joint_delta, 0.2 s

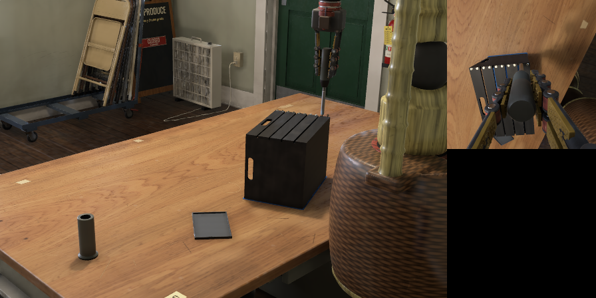R joints 31 7 30 93 0 50 -141, 498 -280 348, 0 0 -100, -94 -34 0, 30. Torso joints 311. Base. Camera -644 1264 778, 67 -66 -34, -70 -72 1

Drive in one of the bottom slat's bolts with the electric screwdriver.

R499500501501496499503485 B500500500
